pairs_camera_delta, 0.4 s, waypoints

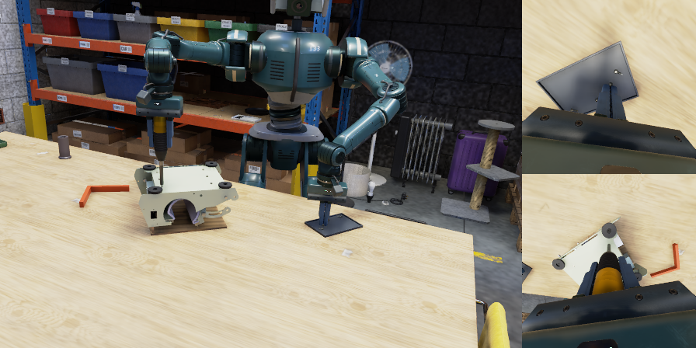R -264 -83 1135, -6 94 35, -100 -5 -2, 35. L 185 139 1283, -6 94 35, -99 -8 6, 2. Base. Camera 579, 6 -94 -35

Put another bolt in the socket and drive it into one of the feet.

R: position x=+0 y=-1 z=+0 rotation rx=+0.1 ry=+0.0 rz=+0.1 grip=-35 | L: position x=+1 y=-18 z=-7 rotation rx=+0.1 ry=+0.0 rz=+0.1 grip=-2 | base forward=+0 left=+0 turn_left=+0.0
